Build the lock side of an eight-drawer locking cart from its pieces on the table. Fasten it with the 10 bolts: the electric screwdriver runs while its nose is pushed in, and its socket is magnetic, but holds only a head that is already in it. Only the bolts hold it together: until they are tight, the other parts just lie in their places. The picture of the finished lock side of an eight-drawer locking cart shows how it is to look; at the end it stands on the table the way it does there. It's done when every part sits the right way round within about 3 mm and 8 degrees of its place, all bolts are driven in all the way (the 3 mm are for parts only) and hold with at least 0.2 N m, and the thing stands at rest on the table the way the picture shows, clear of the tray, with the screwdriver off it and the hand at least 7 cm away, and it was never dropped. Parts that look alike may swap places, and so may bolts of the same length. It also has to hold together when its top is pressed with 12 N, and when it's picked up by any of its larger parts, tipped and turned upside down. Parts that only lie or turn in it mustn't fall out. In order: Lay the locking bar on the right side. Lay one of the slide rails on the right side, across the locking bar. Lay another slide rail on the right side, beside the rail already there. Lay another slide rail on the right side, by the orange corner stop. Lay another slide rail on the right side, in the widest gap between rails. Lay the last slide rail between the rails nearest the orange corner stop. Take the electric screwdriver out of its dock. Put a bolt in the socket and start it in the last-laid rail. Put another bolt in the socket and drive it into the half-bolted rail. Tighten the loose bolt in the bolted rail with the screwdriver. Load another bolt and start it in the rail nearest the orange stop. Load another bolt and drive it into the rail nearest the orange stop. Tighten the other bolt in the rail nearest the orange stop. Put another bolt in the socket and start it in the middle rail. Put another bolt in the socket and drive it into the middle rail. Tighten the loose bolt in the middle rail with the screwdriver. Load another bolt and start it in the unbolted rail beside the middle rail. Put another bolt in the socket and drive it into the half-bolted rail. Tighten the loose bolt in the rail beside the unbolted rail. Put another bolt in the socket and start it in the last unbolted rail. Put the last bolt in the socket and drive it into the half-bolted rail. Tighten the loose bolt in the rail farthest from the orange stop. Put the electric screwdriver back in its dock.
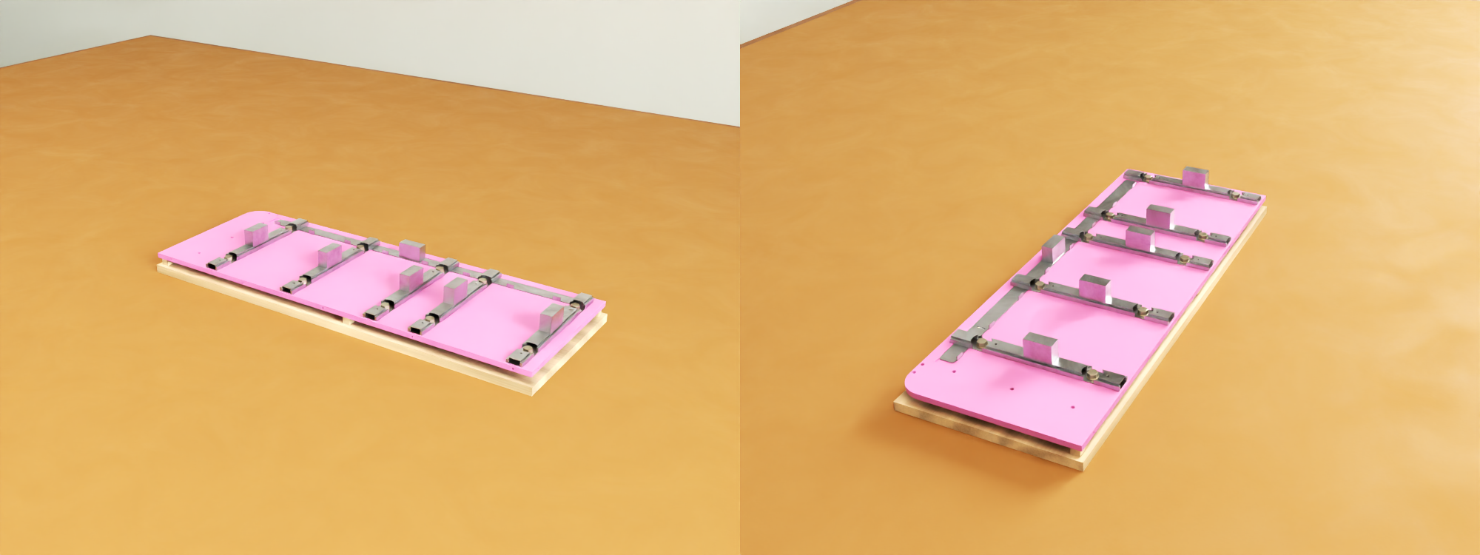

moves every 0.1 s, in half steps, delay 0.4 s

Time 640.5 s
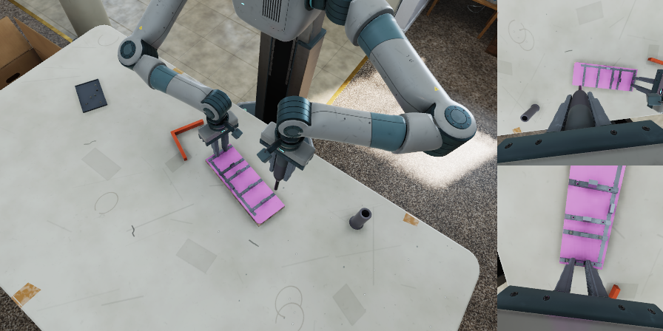C562 R482757402500600500421500439025e417693457 L528706355500600501421500562037e612646354

hold
hold
hold
hold
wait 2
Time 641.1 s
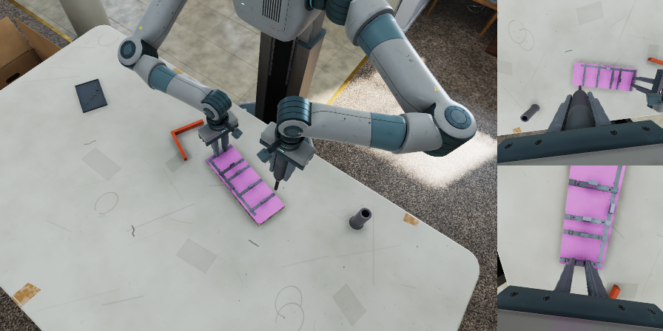C562 R482757402500600500421500439025e417693457 L528706355500600501421500562037e612646354

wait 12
R501492502
R501484502
R501462502
R501442502
R501440502497500499500
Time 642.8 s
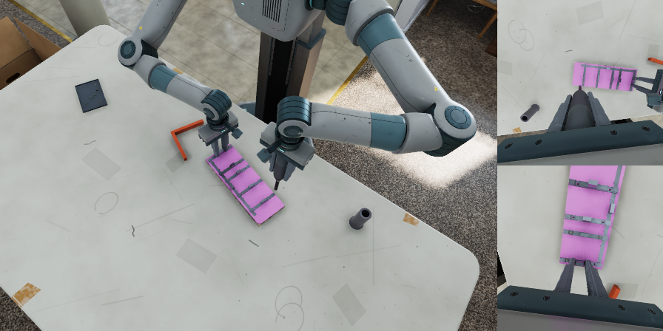C562 R482756402500600500421500439025e417693457 L528706355500600501421500562037e612646354

R499452503496502498474
R499474503488504495500
R498486501476508491500
R501494497457512481500
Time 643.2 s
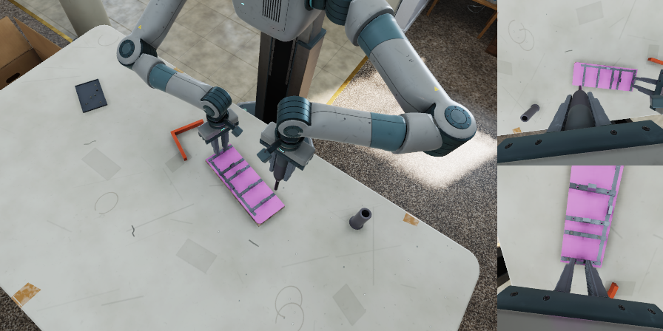C562 R482751402500600500421500439025e416690456 L528706355500600501421499562037e612646354

R501496495442516471500
R501494495431518464500 L493496508
R502490496423520459500 L484498516
R502486496421520455500 L465502532e462504487
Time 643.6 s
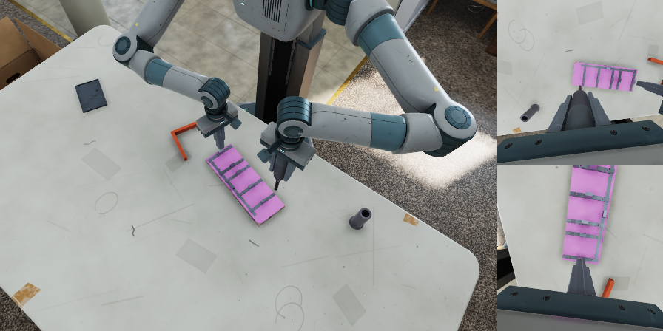C562 R482746402503600492419497441000e412691460 L528706355500600501421499562037e612646354

R502482499420520454500e483590711 L445508545
R498484501433514460500 L432512555e424512477
R500490504446510466500e533586666 L428516560
R499494503458506476500e569592647 L428514560
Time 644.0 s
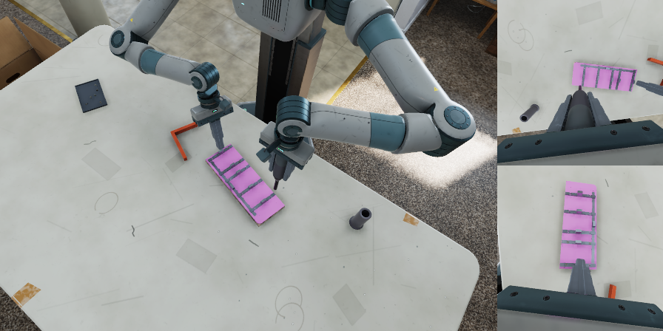C562 R483745400521584450412494453000e403703486 L526706356500600501421499561037e610646353

R499514503469506483500e585592627 L421516567
R497530502480506489500e578570598 L409518575
R497538502487504494500 L398522584
R499538503 L393524587
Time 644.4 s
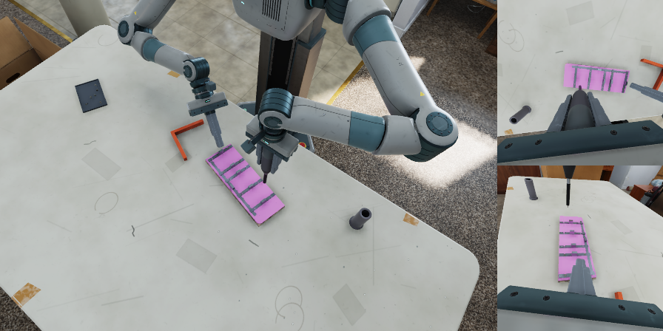C562 R483743400531559425408498460000e406716513 L515709365501600501421500562037e597649350

R499526503e521514520 L390524586e359526500
L392522585
L400520583
L408518576
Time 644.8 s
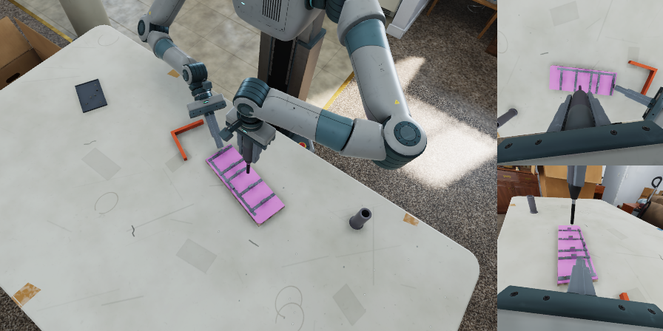C562 R482747400532551420407499462000e416725526 L502712376501600501421500562037e578654347

L424522565
L443528549
L462536531
L481540515
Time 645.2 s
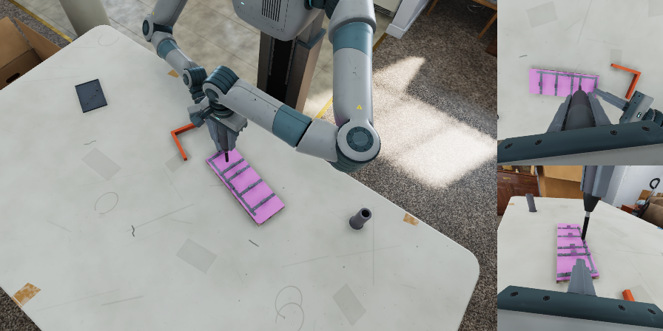C562 R482750401532550419407499463000e418726528 L485717389501600501421500562037e556657349

L494534506
L499524503
L501512502
L501504502
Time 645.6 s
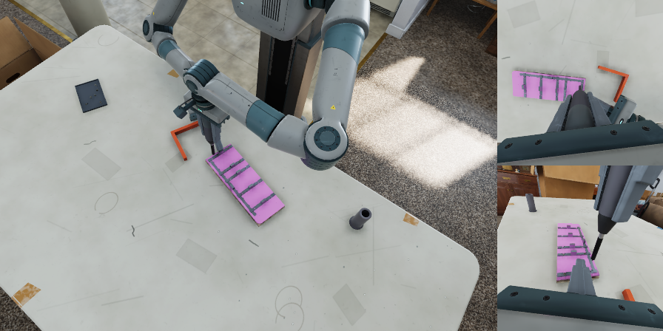C562 R482750401532550419407499463000e418726528 L475723396501600501421500562037e547662352

hold
L502498503
hold
hold
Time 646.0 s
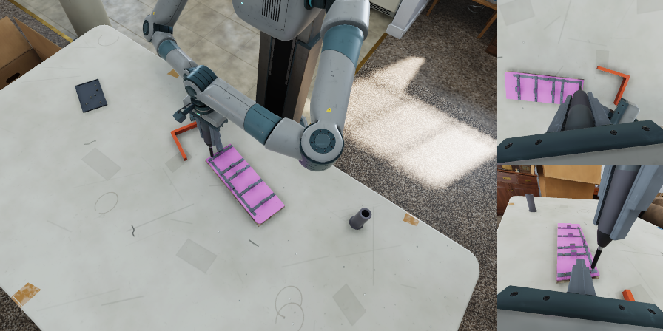C562 R482750401532550419407499463000e418726528 L475727396500600501421500562037e547664352

hold
hold
hold
hold
hold
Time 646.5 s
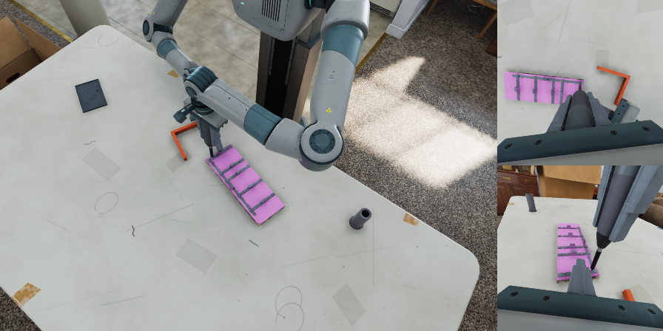C562 R482750401532550419407499463000e418726528 L475727397500600501421500562037e547664352

hold
hold
hold
hold
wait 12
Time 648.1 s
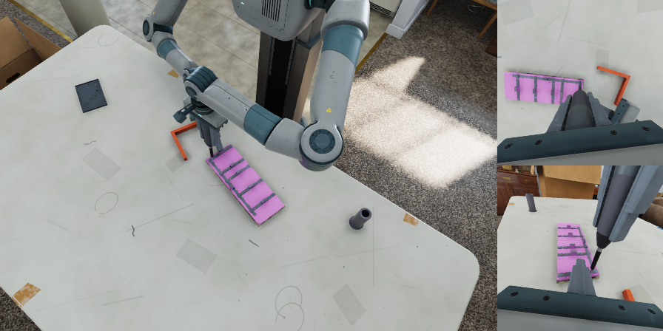C562 R482750401532550419407499463000e418726528 L475727397500600501421500562037e547664352

hold
hold
hold
hold
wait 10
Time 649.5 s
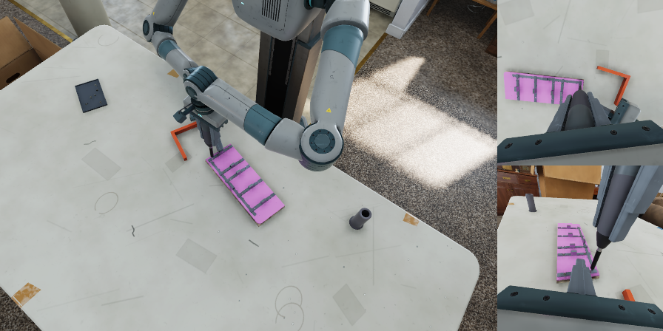C562 R482750401532550419407499463000e418726528 L475727397500600501421500562037e547664352

hold
hold
hold
hold
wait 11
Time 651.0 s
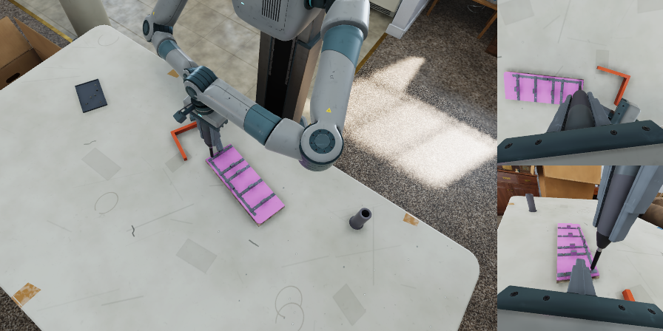C562 R482750401532550419407499463000e418726528 L475727397500600501421500562037e547664352

hold
hold
hold
hold
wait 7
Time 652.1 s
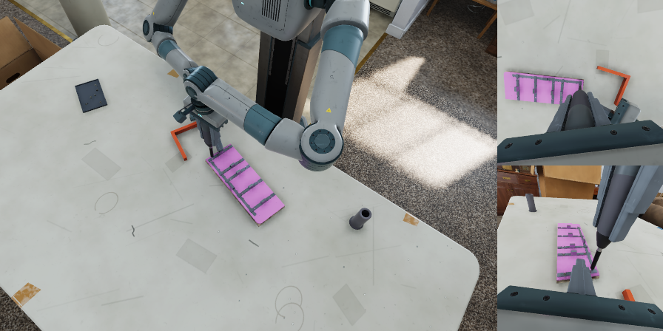C562 R482750401532550419407499463000e418726528 L475727397500600501421500562037e547664352

hold
hold
hold
hold
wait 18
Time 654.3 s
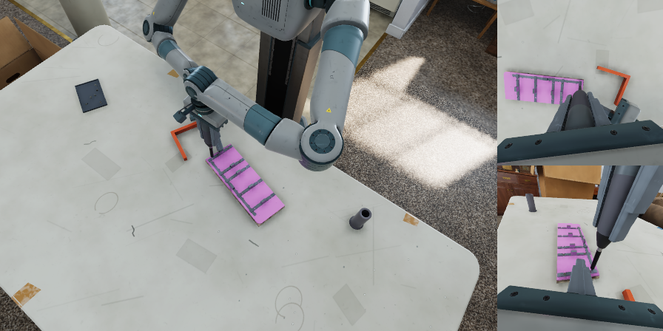C562 R482750401532550419407499463000e418726528 L475727397500600501421500562037e547664352

hold
hold
hold
hold
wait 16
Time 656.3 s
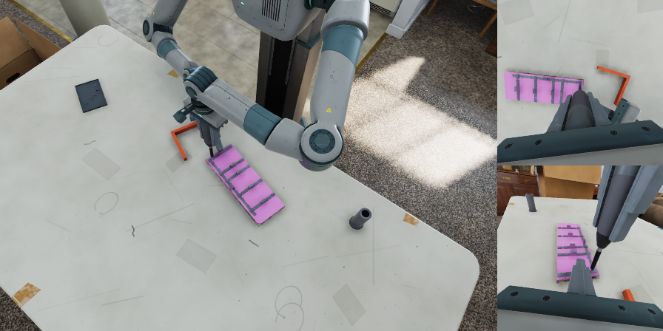C562 R482750401532550419407499463000e418726528 L475727397500600501421500562037e547664352

R501502502 L503498501
R501506502 L503500501
R501510502 L503502501
R503512501 L501502502
R503512501 L501502502
R503510501 L501502502
R501510502 L501502502
R502514503 L501504502
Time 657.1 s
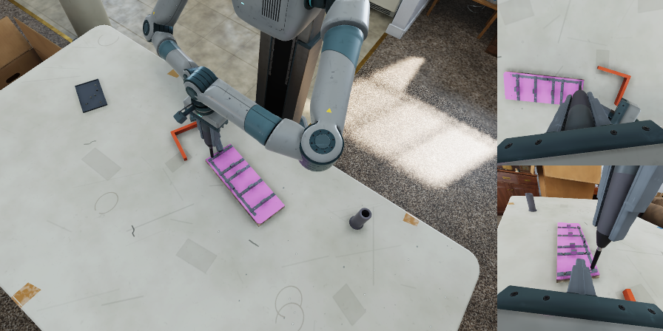C562 R482751401532550419407499463000e418726528 L475728396500600501421500562037e547665353

R500516504 L501504502
R500514504 L501504502
R500512504
R499510503 L501500502
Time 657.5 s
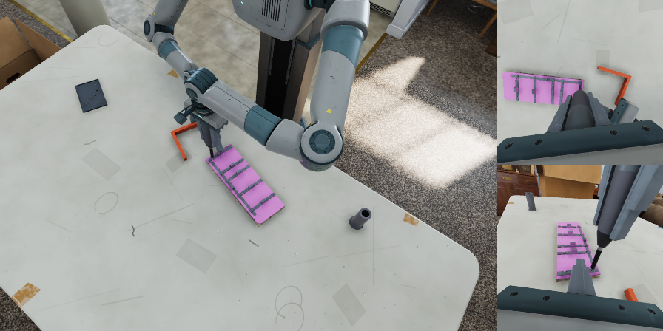C562 R482752400532549419407499462000e419727528 L475729396500600501421500562037e547665353

L501500502
L501500502
L503502501
R500508504 L503502501
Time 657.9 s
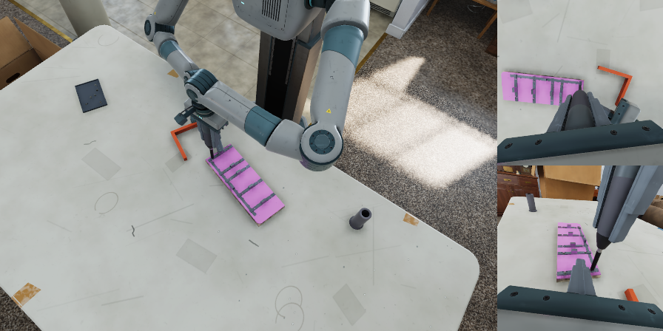C562 R483752400533548419407499462000e419727529 L475730397500600501421500562037e547666353

hold
hold
hold
hold
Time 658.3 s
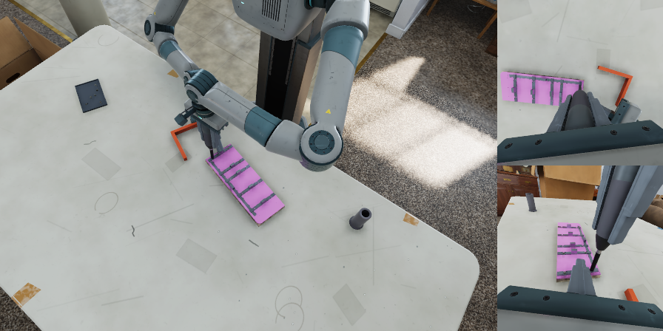C562 R482752400532548419407499462000e419727529 L475731397500600501421500562037e547666353

hold
hold
Re605556539
hold
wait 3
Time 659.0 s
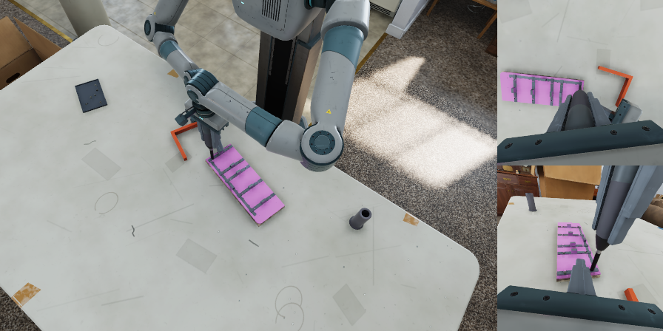C562 R482752400532549419407499462000e421728529 L475731397500600501421499562037e548666353

hold
hold
hold
hold
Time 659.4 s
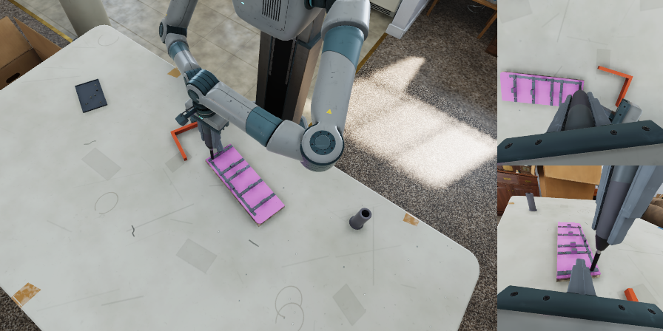C562 R482752401532549419407499462000e432734534 L475731397499600501421499562037e548667353

hold
hold
hold
hold
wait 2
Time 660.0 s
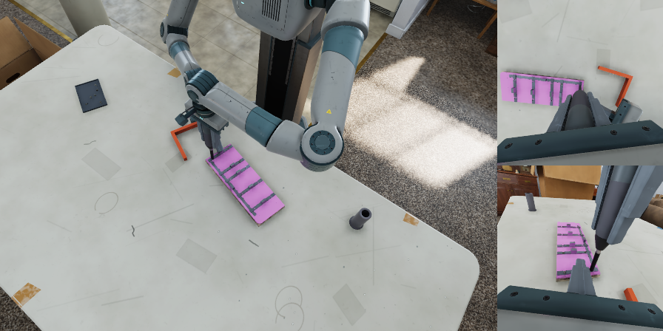C562 R482752400532549419407499463000e432734534 L475731397500600501421500562037e548667353

hold
hold
L501500502
L501502502
hold
L501504502
hold
hold
L503504501
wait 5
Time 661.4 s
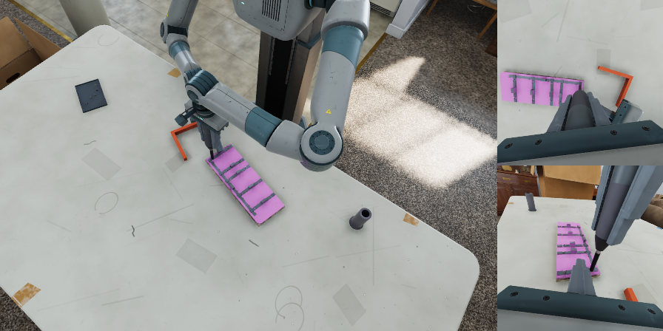C562 R482752400532549419407499463000e432734534 L475731397500600501421500562037e548667353

L501504502
hold
hold
L503504501
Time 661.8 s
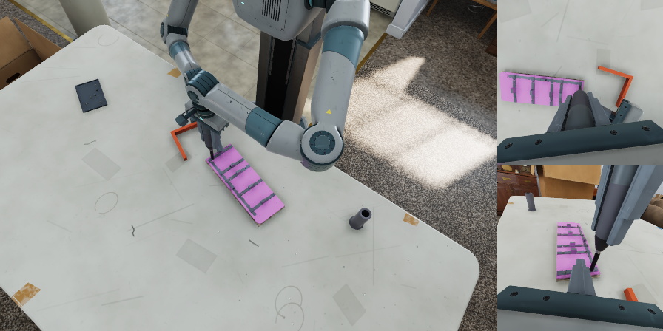C562 R482752400532549419407499463000e432734534 L475731397500600501421499562037e548667353

hold
hold
hold
hold
